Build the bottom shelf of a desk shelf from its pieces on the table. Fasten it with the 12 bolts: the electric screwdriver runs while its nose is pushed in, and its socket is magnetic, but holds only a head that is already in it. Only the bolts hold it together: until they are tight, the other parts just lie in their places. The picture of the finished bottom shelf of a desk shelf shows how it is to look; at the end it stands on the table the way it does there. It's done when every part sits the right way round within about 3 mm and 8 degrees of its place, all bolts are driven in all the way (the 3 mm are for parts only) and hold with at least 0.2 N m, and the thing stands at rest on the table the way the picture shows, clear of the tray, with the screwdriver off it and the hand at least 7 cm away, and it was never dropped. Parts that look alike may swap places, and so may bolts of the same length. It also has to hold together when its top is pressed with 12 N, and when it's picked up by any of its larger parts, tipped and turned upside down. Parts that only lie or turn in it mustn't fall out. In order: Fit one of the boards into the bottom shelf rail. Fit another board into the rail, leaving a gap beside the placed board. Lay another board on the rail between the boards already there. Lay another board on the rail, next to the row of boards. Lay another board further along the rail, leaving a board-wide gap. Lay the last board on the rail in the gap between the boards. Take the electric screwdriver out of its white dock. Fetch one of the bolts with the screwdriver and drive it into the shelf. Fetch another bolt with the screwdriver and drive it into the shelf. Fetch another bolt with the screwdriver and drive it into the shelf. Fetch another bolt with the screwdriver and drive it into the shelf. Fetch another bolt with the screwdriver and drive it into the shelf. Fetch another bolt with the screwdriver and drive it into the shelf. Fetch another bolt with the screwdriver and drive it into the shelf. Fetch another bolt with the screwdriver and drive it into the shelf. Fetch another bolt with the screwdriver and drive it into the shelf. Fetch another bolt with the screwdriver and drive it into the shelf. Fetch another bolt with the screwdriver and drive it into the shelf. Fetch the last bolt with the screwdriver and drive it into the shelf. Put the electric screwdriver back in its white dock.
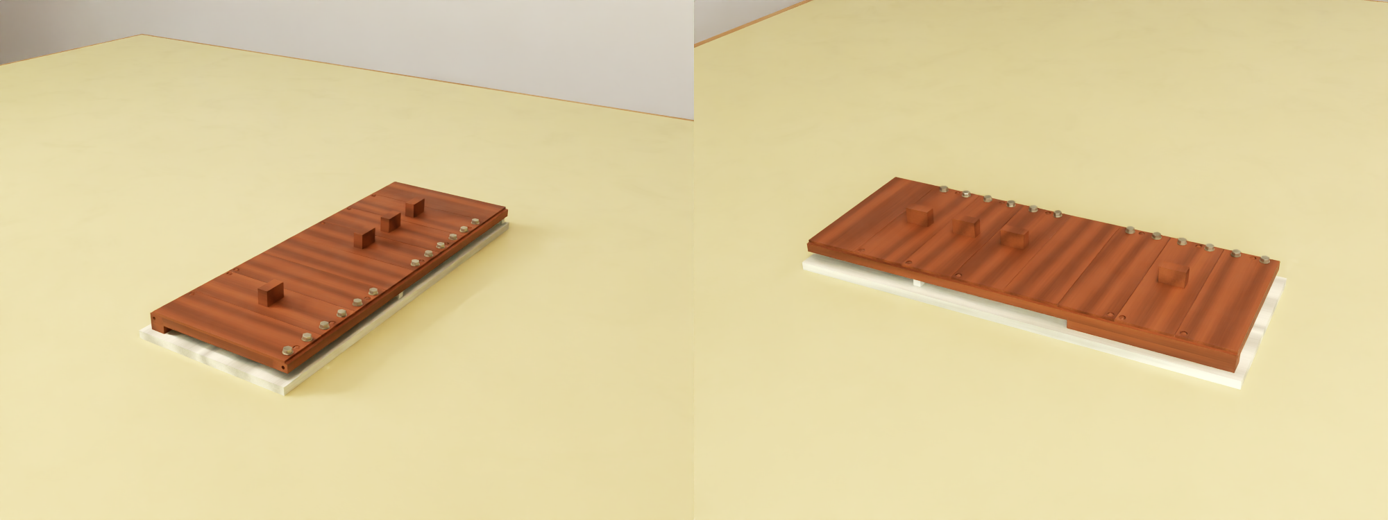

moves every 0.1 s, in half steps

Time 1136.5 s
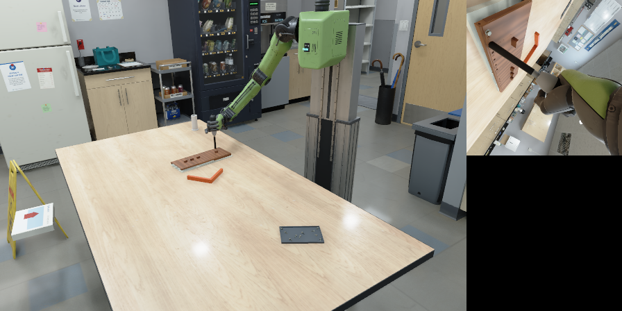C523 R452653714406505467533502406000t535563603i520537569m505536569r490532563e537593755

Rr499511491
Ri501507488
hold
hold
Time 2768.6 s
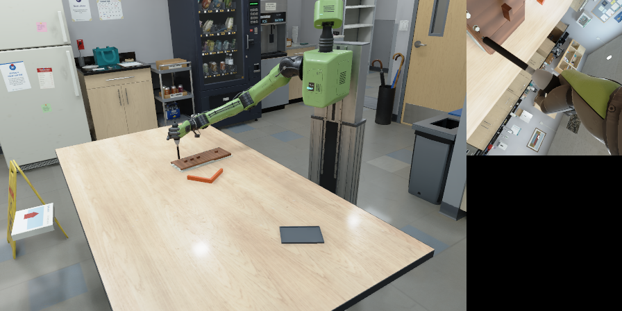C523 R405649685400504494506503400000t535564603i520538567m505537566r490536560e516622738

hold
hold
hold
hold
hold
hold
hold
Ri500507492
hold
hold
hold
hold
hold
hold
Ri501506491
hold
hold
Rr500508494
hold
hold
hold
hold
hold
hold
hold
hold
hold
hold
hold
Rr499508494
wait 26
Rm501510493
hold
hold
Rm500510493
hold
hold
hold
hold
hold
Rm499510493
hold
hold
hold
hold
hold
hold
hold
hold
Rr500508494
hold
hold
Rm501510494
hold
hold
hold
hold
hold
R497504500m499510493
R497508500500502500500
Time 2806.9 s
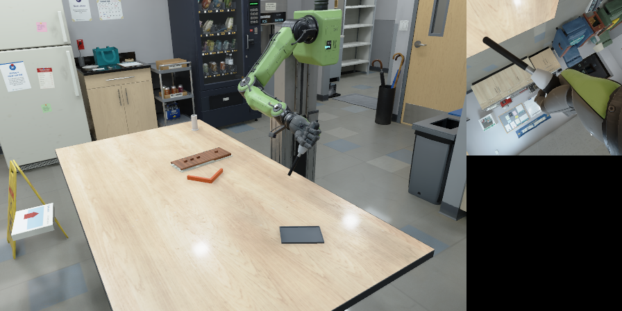C523 R552597515484481403587544477000t535564603i520538567m505537566r490535559e515582632

B430500500
Rm501510494 B431500500
B433500500
Rr500508495 B437500501
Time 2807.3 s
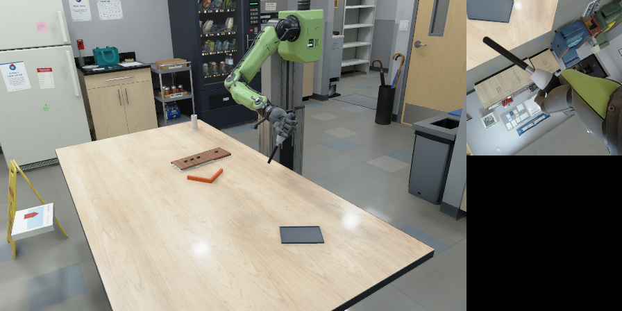C523 R537597541484481403587544477000t535564603i520538567m506537566r490535559e501582657

B442500501
B450500500
Rm499510493 B458500500
B467500500
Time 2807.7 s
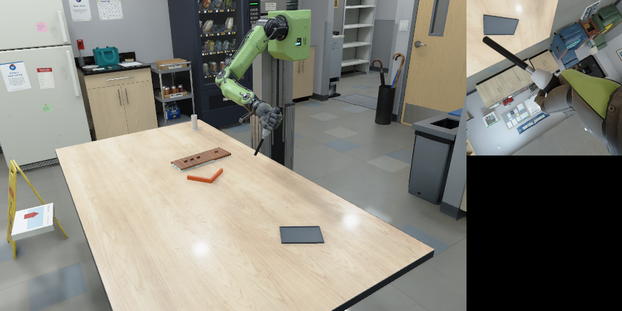C523 R527596558484481403587544477000t535564603i520538567m506537566r491536560e489582676

Rr499508494 B478500500
B490500500
B498500498
R498502497503500500500 B500500493
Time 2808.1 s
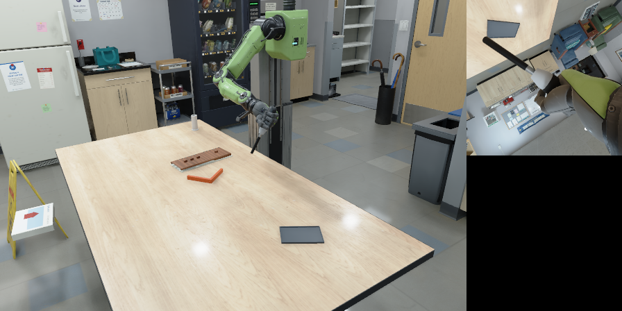C523 R524597561484481403587544477000t535564603i520538567m505537566r490536560e486582681

R483500498504502502500 B500500486
R468498502504502502500 B500500479
R460496504506502501500 B500500472
R460498501506504501500m500510494 B500500465
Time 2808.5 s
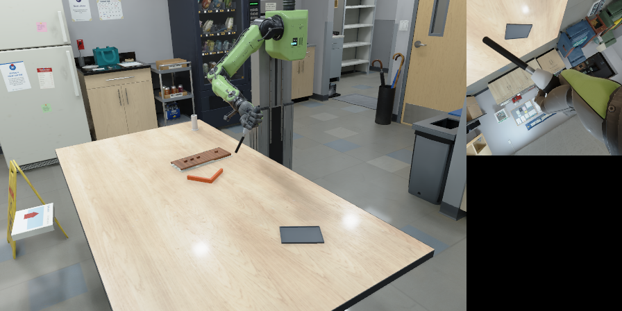C523 R505597565476484404584545471000t535564603i520538567m505537566r490536560e479579685

R462500499507504502500 B500500459
R464502500507504502500 B500500454
R466500501506504501500 B500500448
R468500505504504499500 B500500442
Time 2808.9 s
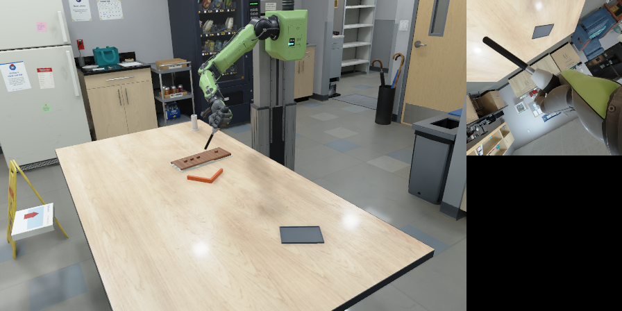C523 R471598575460486409578547458000t535564603i520538567m506537566r490536560e467575698

R468500505504504499500 B500500437
R469500506506504501500 B500500433
R473500508 B500500429
R476500508504502499500 B500500425
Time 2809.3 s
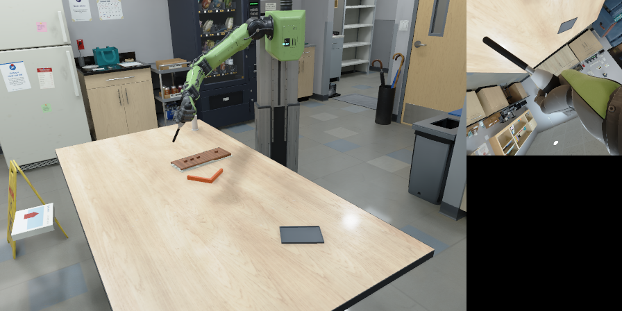C523 R435598596443488419568548445000t535564603i520538567m506537566r490536560e456572718

R479500509504504499500e492488503 B500500422
R480500510 B500500419
R485496509503502500500 B500500416
R489502511 B500500414
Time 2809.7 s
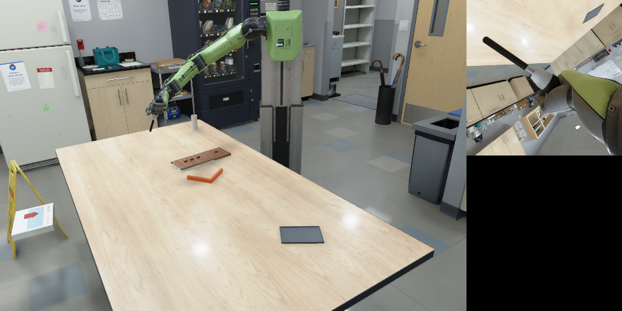C523 R393599639422490438550549429000t535564603i520538567m506537566r490536559e448570746

R490498510502502499500i500507491 B500500413
R493500508502502499500 B500500413
R496498505502502499500r499508495 B500500411
R499498506 B500500411
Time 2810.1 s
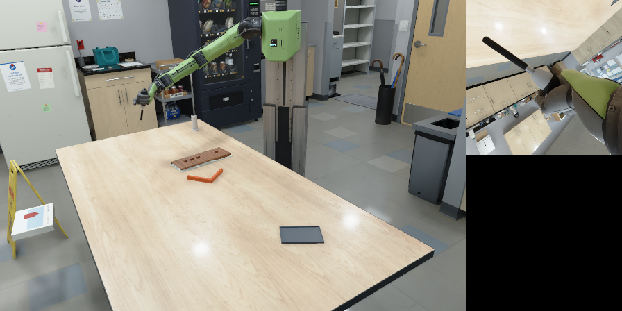C523 R367599689408491461530549418000t535564603i520538567m506537566r490536560e449569777

B500500412
R504496499 B500500414
R508496494 B500500416
R508496491 B500500419
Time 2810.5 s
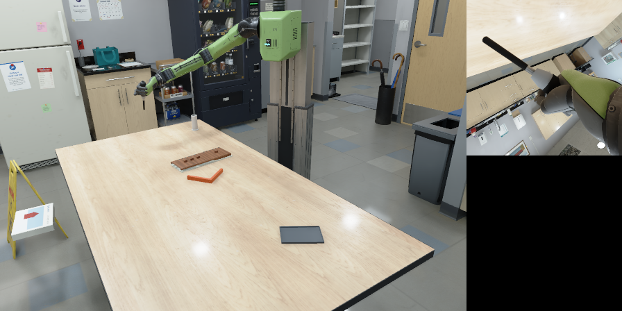C523 R357599740402491485509549413000t535564603i520538567m505537566r490536560e458569805

R509496488500498500500 B500500421
R509496485r499508494 B500500425
R511496484500498500500 B500500428
R510496480498498501500 B500500433
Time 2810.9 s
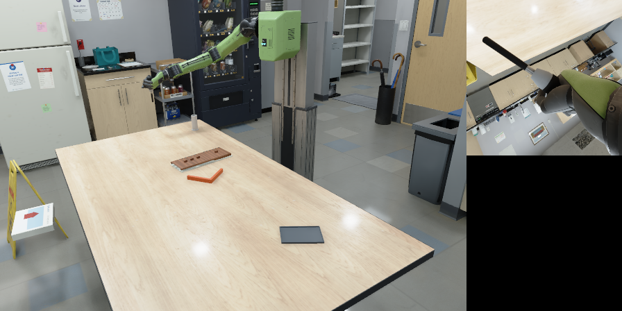C523 R358599778401490503492549413000t535564603i520538567m505537566r490536560e471570828

R509496475498496501500 B500500438
R511496471498496501500 B500500443
R509494470498496501500 B500500449
R509494470500496503500 B500500454
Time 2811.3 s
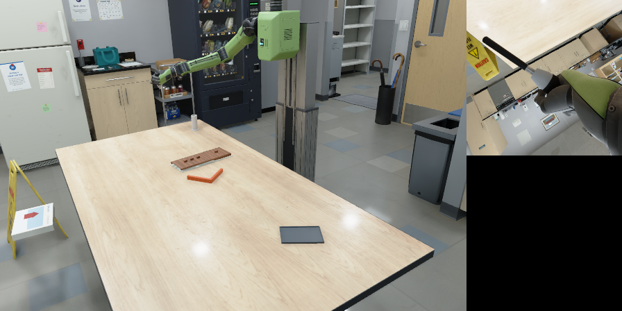C523 R366598807402488518479547415000t535564603i520538567m505537566r490536559e485573841

R507494469500496503500 B500500460
R507496467500496503500i501506492 B500500465
R506496465500496503500r500508494 B500500472
R505496464500496503500 B500500479
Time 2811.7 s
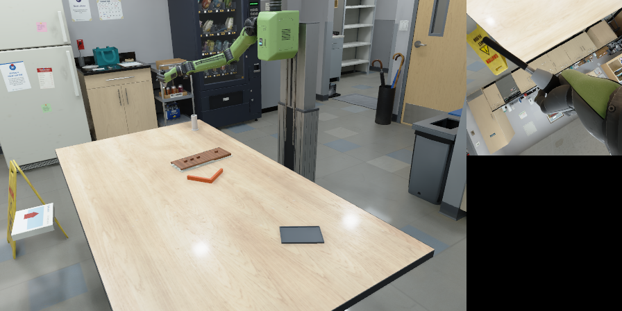C523 R372597821404485525471547416000t535564603i520538567m506537566r490536559e494576847

R505496461498496504500 B500500486
R504498459498496504500
R505496461500496503500
R504498466500496503500
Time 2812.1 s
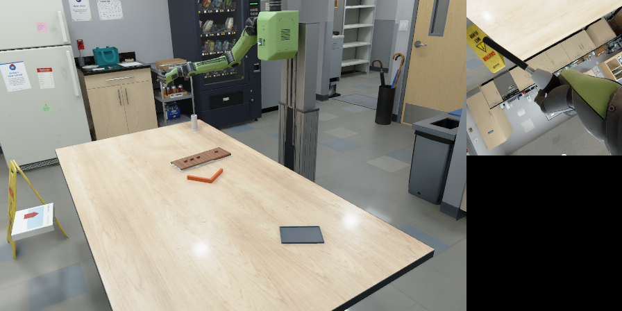C523 R374597818405482525470545416000t535564603i520538567m506537566r491536559e497580845

R504498476498498501500
R503498488
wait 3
Rr499508495
hold
hold
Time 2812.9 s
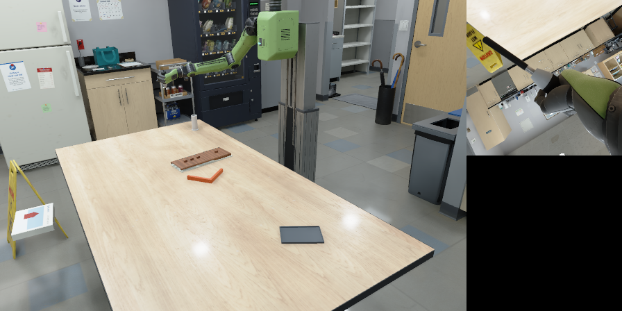C523 R374597814405481524470544415000t535564603i520538567m505537566r490536560e497582843

R502498499m499511494
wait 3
R507504499499496498500
R516514501496492498500m500511494
R528526501490484497500
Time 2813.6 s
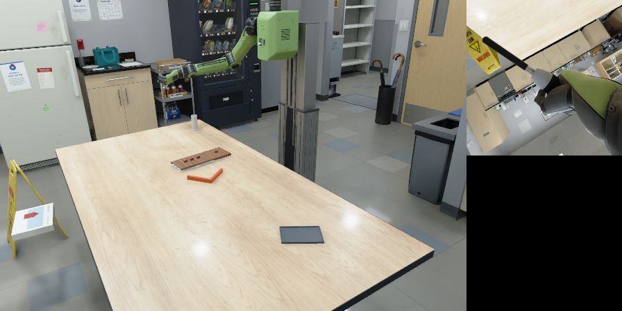C523 R376599814404482521473542413000t535564603i520538567m505537566r490536560e497582844

R541534501486478495500
R548540500485474494500
R554540501484474492500
R557538501481474489500
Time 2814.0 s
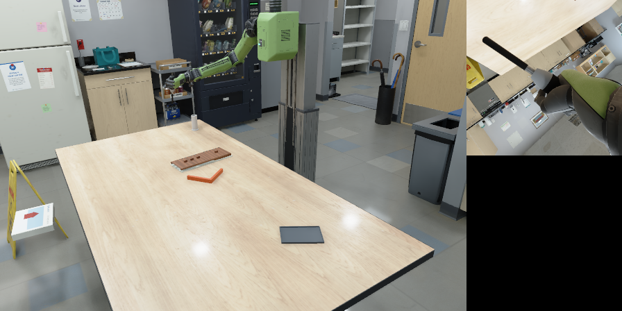C523 R386608814401488505491532406000t535564603i520538567m505537566r490536560e502580849

R562534502481474489500m500510494
R565536502480474488500
R566534504480474488500
R569530507481476485500r499508494
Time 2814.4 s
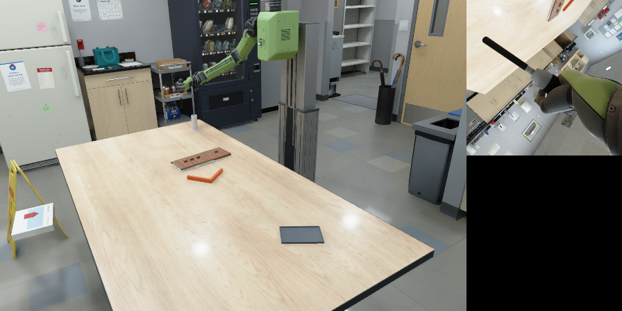C523 R399616814401496487512518402000t535564603i520538567m505537566r490536560e507577853

R570528509481476485500
R565522508482480484500m501510494
R555518505485484487500r500508494
R536508505491490492500
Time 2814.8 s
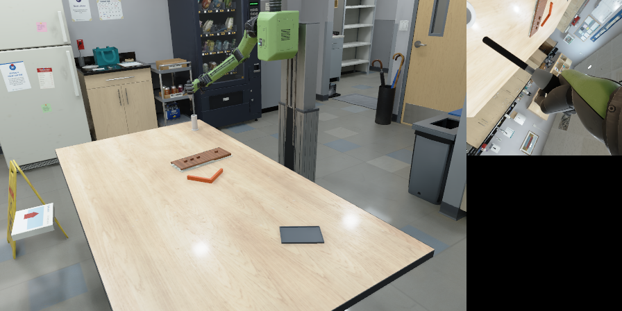C523 R412621815404503474526505404000t535564603i520538567m506537566r490536559e511575856

R517502502496496495500
hold
R499500498
Rm499510494
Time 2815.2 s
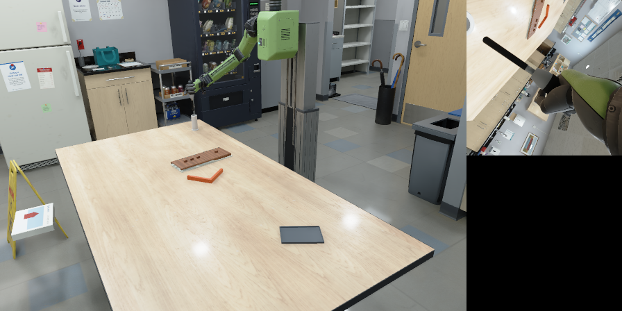C523 R413621815404504473527504404000t535564603i520538567m506537566r491536559e512575856

hold
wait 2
R500494500r499508494
R500488500
R502488499
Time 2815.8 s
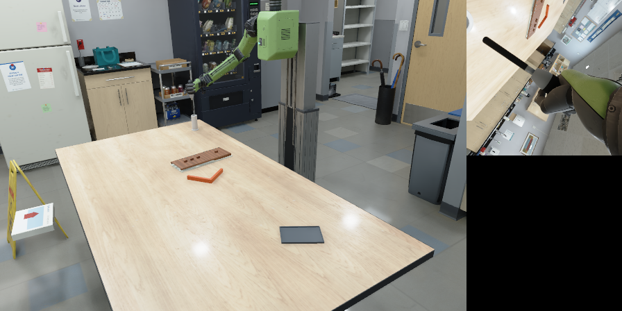C523 R412620815404504473527504404000t535564603i520538567m505537566r490536559e512574856

R502494499
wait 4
R502498499
hold
hold
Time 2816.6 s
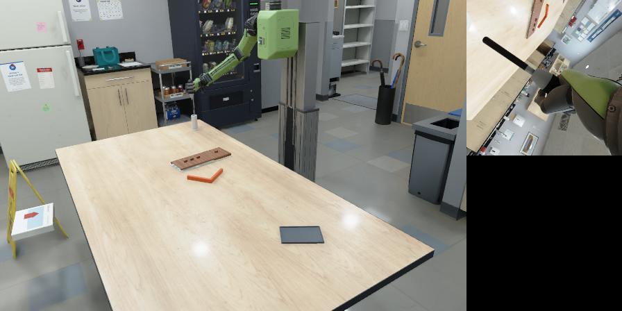C523 R413620815404504473527504404000t535564603i520538567m505537566r490536560e512573856

hold
hold
hold
hold
hold
Rr499508495
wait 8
Rr500508494
hold
hold
hold
hold
hold
Ri500507491m501511494
hold
hold
hold
Rr499508494
Rm499510494
hold
hold
R500500500
R504510505500504500500
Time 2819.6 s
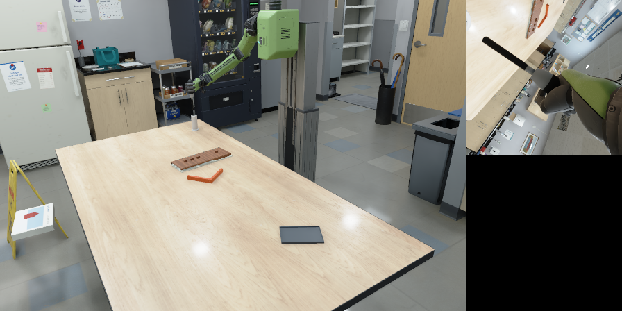C523 R413620815404504473527504404000t535564603i520538567m505537566r490536559e512573856

R507522512498508501500
R505532514498512501500
R503532508499512498500
R500522500500508497500
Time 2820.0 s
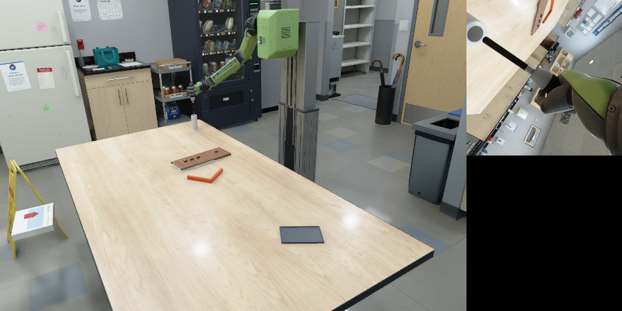C523 R414626818402503481519503402000t535564603i520538567m505537566r490536559e514578853

hold
hold
R500500500
hold
Ri501507492
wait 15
Ri501506491
hold
hold
Rm501510494
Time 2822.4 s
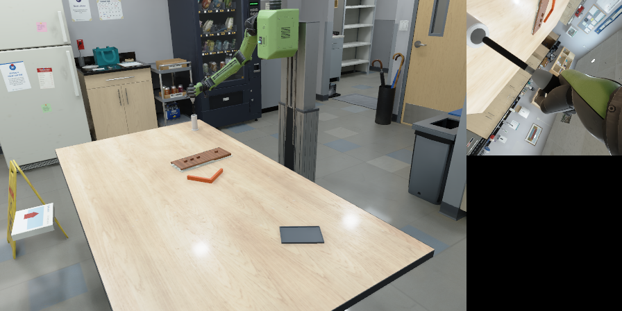C523 R413627818402504482518503402000t535564603i520538567m506537566r490536559e514579852

hold
Rr499508495
hold
hold
Rm499510494
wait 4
R500500500500500500500
R498506501500502500500
R498514504500506500500i500507492r500508494
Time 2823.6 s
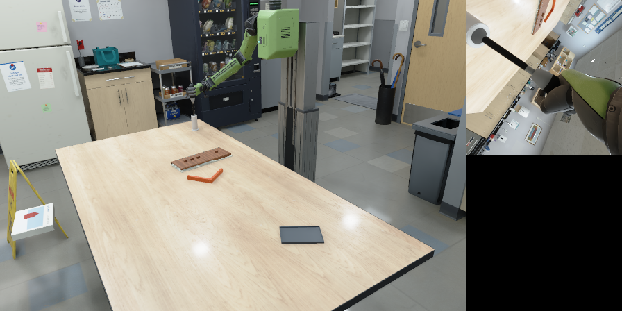C523 R413627818402503483517503402000t535564603i520538567m505537566r490536560e515579852

R498520504500508500500
R498526504500508500500
R501534504499512498500
R501544507499516498500
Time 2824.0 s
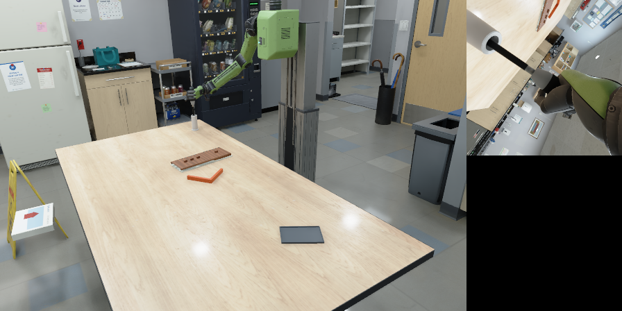C523 R413633819401503489511502401000t535564603i520538567m505537566r491536559e515584848

R502552506500518500500
R501556504502518499500
R501552504500516497500
R501546504500514497500
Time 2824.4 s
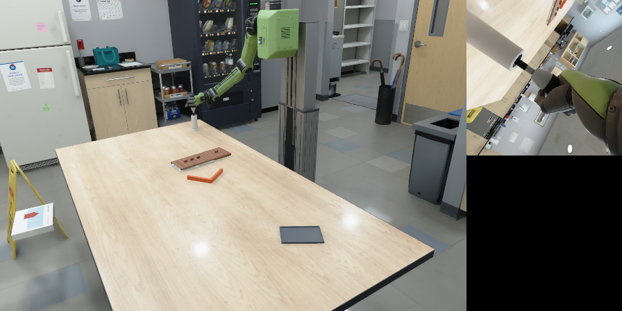C523 R413643821400502501499503400000t535564603i520538567m505537566r491536559e516592840

R501536502500510497500
R500524500499508498500
R498516501
R496510501502504499500
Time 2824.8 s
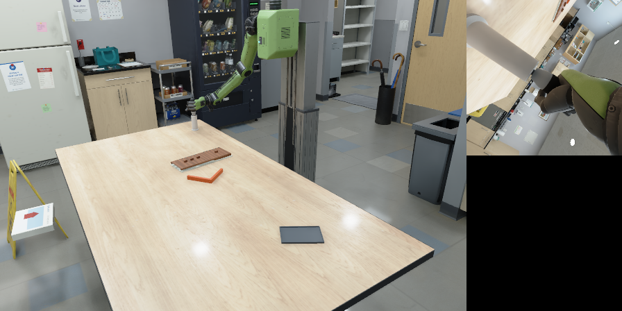C523 R413650822400503508492502400000t535564603i520538567m505537566r491536559e515595835

R499506498i501506491
hold
R503500498
R506500498499498498500
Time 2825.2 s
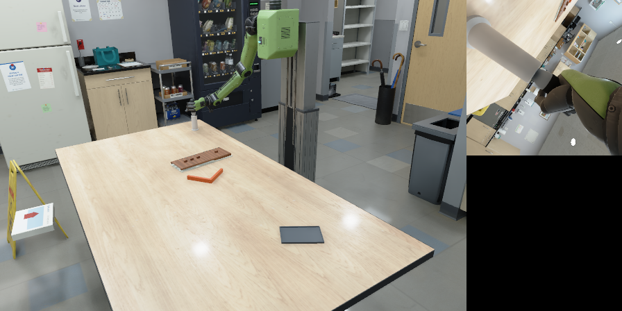C523 R413651822400503509491503400000t535564603i520538567m505537566r491536559e515595834

R506500501
R502500503
R501500504r499508494
R498500504500500500500
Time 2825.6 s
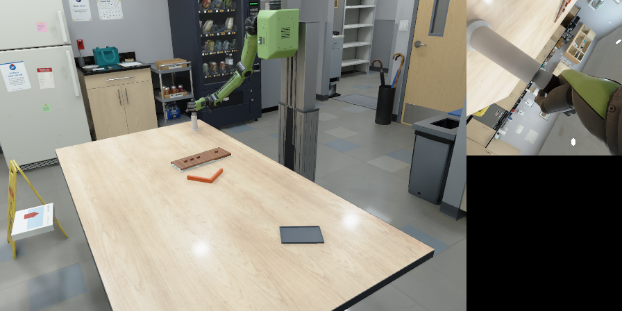C523 R414651822400503509491503400000t535564603i520538567m505537566r491536559e515595834

hold
R496500501
hold
R496498498499502498500i501507492
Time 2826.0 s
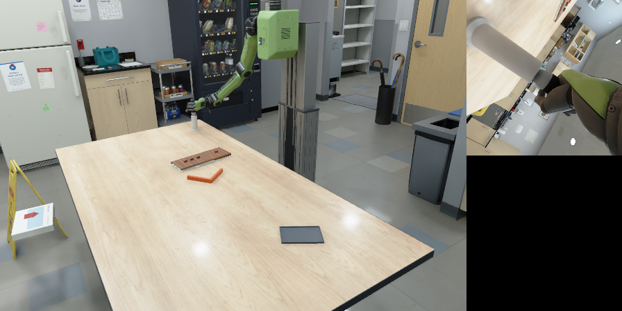C523 R413652822400503509491502400000t535564603i520538567m505537566r490536559e514596834

R499498498
R503498498500500500500
R504504499r499508495
R503506500m501511494
